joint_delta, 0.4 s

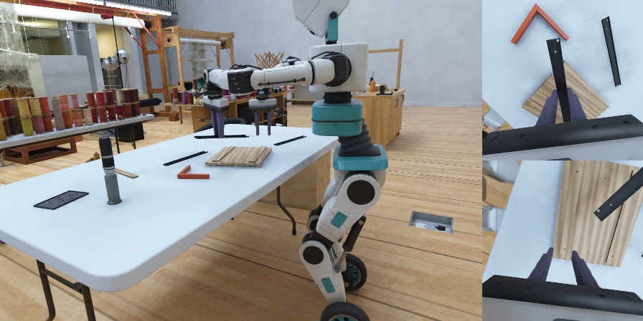R joints 96 41 -103 116 -90 79 -19, 394 -147 107, 0 0 -100, 100 6 0, 46. L joints 85 27 -83 81 -91 85 110, 534 91 144, 3 -17 -98, 83 -55 12, 24. Torso joints 334. Base. Camera -1 1409 409, 30 -91 -26, -95 -30 -5

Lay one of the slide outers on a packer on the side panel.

R501500501501500501501500 L485389506419497467811488
